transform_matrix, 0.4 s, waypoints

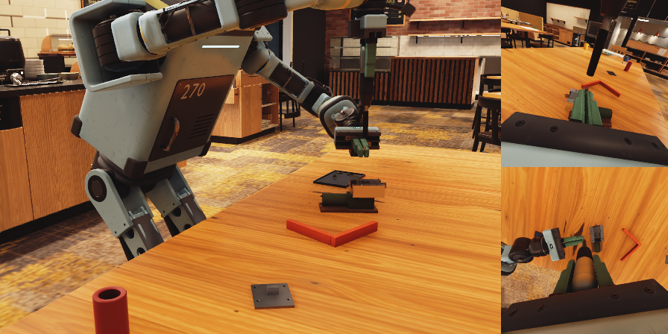R 526 51 311, 1 0 -100, 51 -86 1, 32. L 523 62 121, 44 -88 -16, -89 -45 0, 3. Base. Camera 851 -1086 369, -47 85 -24, 87 49 -1
right matrix: 0.858 0.513 0.010 0.526 0.513 -0.858 -0.003 0.051 0.007 0.008 -1.000 0.311; gripper: 0.032
left matrix: 0.074 -0.894 0.442 0.523 -0.147 -0.448 -0.882 0.062 0.986 0.001 -0.165 0.121; gripper: 0.003
base: 0.000 0.000 0.000

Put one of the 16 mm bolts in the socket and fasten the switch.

right matrix: 0.816 0.578 0.010 0.525 0.578 -0.816 -0.001 0.054 0.007 0.007 -1.000 0.287; gripper: 0.000
left matrix: 0.074 -0.894 0.442 0.523 -0.147 -0.448 -0.882 0.062 0.986 0.000 -0.164 0.121; gripper: 0.000
